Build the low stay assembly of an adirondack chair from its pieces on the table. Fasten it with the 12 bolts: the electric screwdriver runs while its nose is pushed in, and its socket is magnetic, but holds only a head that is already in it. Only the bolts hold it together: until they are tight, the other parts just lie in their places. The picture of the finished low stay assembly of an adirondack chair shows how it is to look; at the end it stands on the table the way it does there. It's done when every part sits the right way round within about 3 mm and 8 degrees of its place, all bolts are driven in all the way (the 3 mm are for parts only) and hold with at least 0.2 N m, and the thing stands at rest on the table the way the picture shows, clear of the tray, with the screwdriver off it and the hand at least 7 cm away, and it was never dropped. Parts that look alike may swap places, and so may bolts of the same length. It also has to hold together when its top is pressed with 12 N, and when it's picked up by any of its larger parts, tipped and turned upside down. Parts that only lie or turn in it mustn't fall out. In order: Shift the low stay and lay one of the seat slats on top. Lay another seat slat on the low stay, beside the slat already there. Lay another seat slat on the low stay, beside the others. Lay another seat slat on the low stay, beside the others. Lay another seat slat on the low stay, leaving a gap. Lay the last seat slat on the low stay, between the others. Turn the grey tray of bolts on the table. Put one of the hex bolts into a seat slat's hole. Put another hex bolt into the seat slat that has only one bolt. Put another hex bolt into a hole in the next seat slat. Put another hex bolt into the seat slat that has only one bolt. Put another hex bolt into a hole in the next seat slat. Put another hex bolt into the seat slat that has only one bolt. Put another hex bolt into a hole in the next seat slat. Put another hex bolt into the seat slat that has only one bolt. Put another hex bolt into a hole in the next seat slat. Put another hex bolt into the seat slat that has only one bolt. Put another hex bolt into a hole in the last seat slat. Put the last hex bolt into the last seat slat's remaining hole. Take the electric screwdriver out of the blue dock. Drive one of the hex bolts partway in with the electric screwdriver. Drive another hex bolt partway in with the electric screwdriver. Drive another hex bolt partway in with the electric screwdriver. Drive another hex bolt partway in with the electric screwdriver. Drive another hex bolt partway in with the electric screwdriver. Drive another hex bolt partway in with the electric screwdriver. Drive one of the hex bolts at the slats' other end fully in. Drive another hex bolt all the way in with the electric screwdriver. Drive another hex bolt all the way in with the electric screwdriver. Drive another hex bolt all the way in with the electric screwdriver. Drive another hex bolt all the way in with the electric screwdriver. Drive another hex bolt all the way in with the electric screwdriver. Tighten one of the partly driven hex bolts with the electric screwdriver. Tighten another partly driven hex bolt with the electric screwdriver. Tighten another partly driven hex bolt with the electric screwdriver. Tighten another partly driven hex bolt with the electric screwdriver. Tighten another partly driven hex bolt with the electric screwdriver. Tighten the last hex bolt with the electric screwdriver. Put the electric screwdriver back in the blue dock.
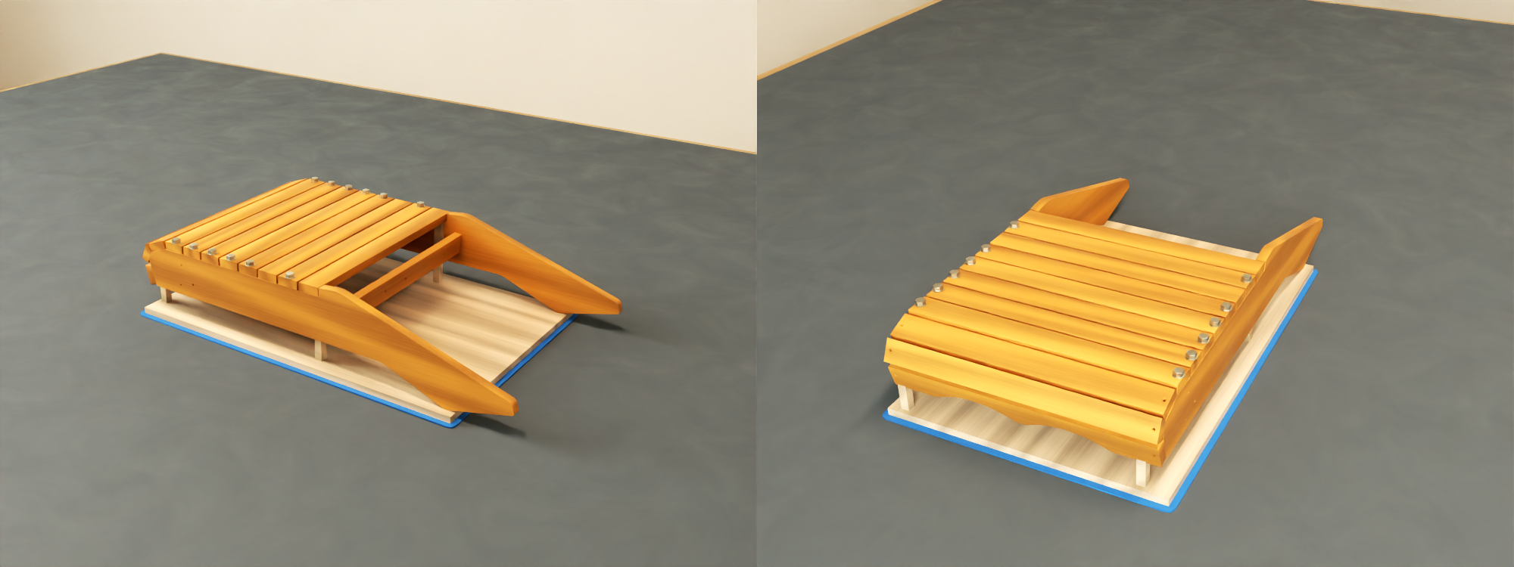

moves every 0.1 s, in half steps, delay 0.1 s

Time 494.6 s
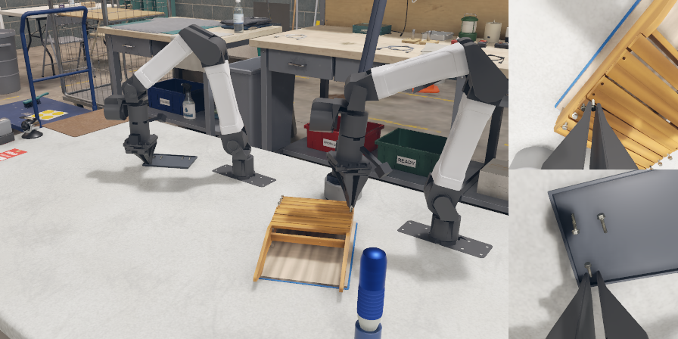C523 R416655637498600500597502478009 L550635515493600502403494478006

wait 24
L498496500500500502500
L497498494
L495498490500500500500
L497500488500498500500
L497500490500496500500
L499508492500496496500
L502514496499498490500
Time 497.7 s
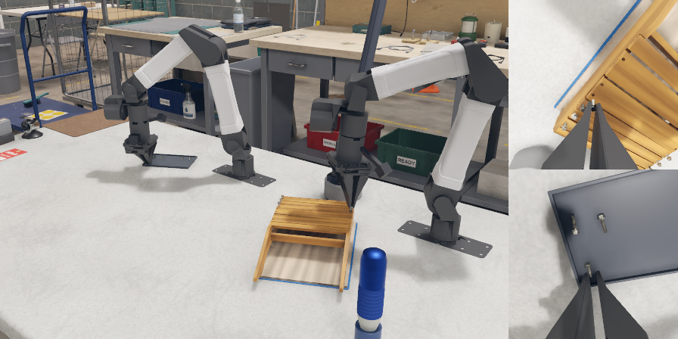C523 R416655637498600500597502478009 L550635514493600502403494477006

L502520496499498488500
L502522496499500486500
hold
L500510498
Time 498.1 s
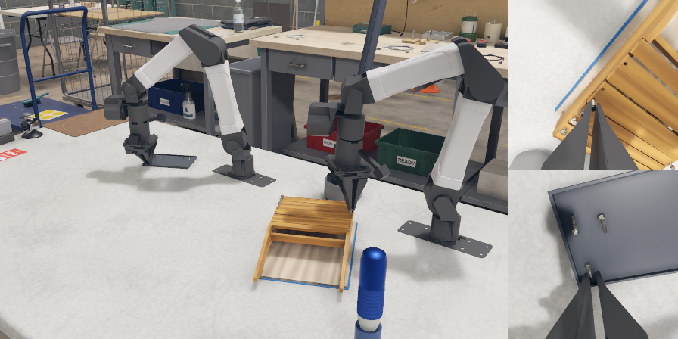C523 R416655637498600500597502478009 L551637514497600501403498476006

L500506498500500496500
hold
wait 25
L498502500500502498500
L496500504500506500500
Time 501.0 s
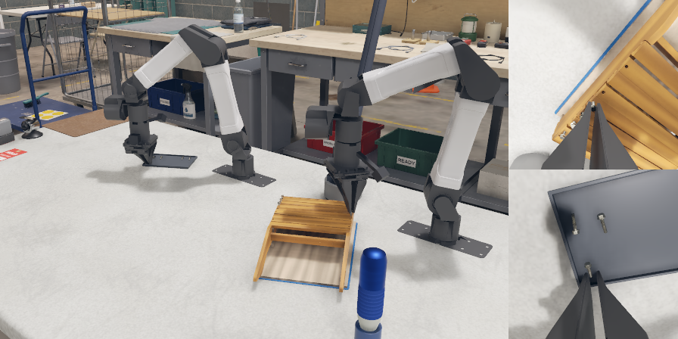C523 R416655637498600500597502477009 L551638514499600500403499476006

L498504504500508496500
L498512504499508492500
L500514504
L500514504
L499510506502506496500
L499510510504508496500
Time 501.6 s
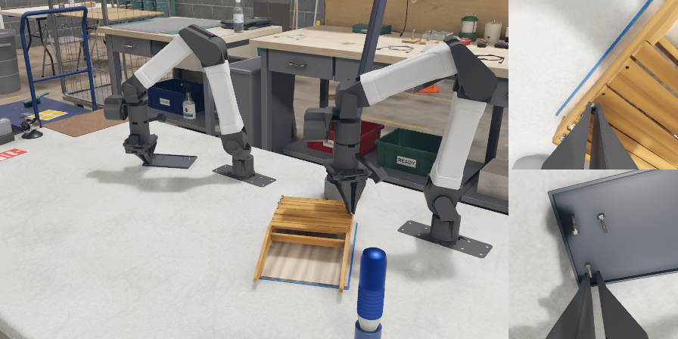C523 R416655637498600500597502477009 L551638514501600500402501478006

L497510514
L498510516506510497500
L496512519
L494510521508510497500
L494512523
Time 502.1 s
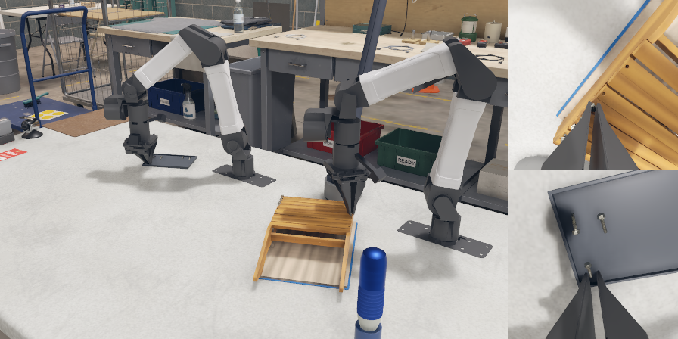C523 R416655637498600500597502477009 L551639515502600500402502480006

L492512525508508499500
L495510515506502499500
L500510500502496498500
L502508496502494498500
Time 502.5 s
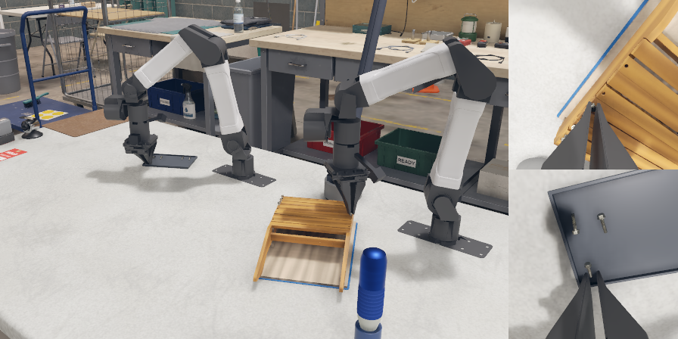C523 R416655637498600500597502477009 L551639514502600499402502480006

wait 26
R505514506500500496491 L500508500502496498514
L500504500502498498510
L498500500500500500500
hold
hold
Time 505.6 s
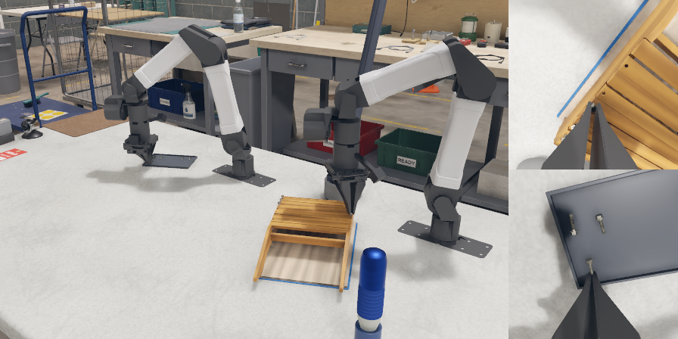C523 R416655637499600500597501478001 L551639514502600499402502480006

L498500500
R503510506500502498500
R502488502500504500500
R501464494498510504500 L498498500
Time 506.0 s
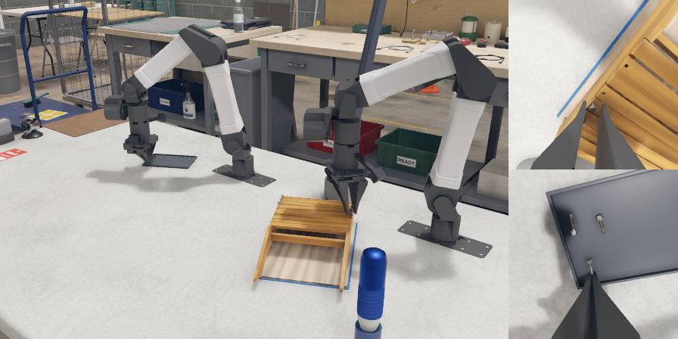C523 R416655637499600500597501477001 L551639514502600499402502481016

R503448472494518505500 L498492500500500504500
R506436443490528503500 L496484500503500510500
R509428409484542506500 L496478500503500512500
R515430374478552504500 L494472501504498516500
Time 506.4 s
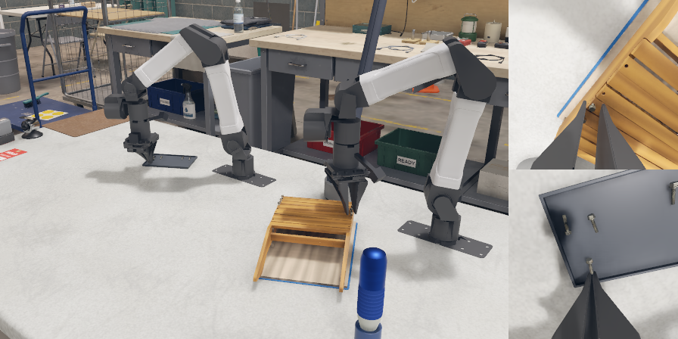C523 R417652635500600499596500473001 L551638514502600499402502481016

R531440346474562499500 L494468501503492514500
R545448333469568493500 L492466503503484512500
R553450330469572487500 L484464504501468512500
R559450331470572485500 L475462507500450518500
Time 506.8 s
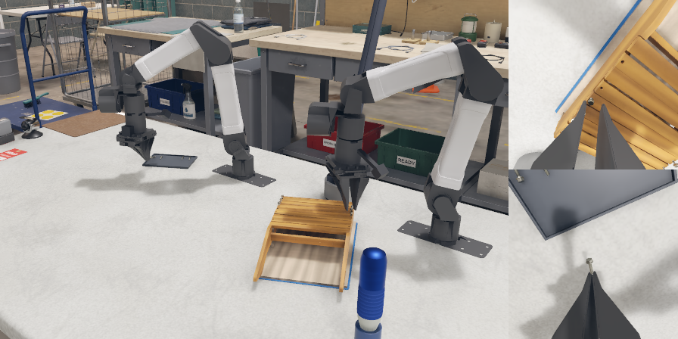C523 R419645618498600491590498456001 L550636514497600500402497479016

R564448337472570481500 L455464513503428526500
R568448338474570479500 L442472520507410533500
R575446344475568474500 L430476525512398539500
R583444347479568470500 L419478532518392542500
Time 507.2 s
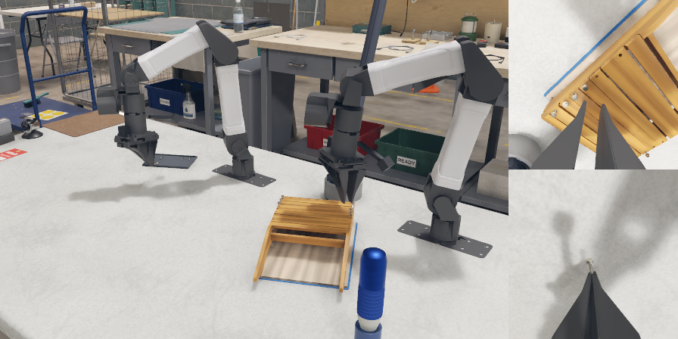C523 R428641594502598479574484434001 L547631516488599500412489453016

R596446354482566464500 L415476539523390546500
R608448358486566459500 L412472543527390548500
R619450367489566455500 L410472547533392547500
R624450375491566451500 L407470550537394546500
